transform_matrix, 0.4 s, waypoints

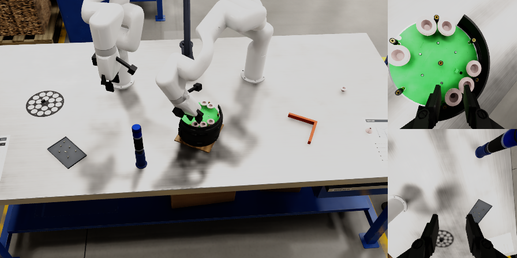R 409 -317 309, 0 1 -100, 94 -34 0, 44. L 466 -5 154, -11 41 -90, 64 72 25, 36. Camera 1558 -116 1337, -65 7 -75, 8 100 2
right matrix: 0.343 0.939 0.005 0.409 0.939 -0.343 0.007 -0.317 0.009 0.002 -1.000 0.309; gripper: 0.044
left matrix: -0.757 0.644 -0.110 0.466 0.554 0.722 0.414 -0.005 0.346 0.253 -0.903 0.154; gripper: 0.036

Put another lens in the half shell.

left matrix: -0.757 0.644 -0.110 0.466 0.554 0.722 0.414 -0.006 0.345 0.252 -0.904 0.184
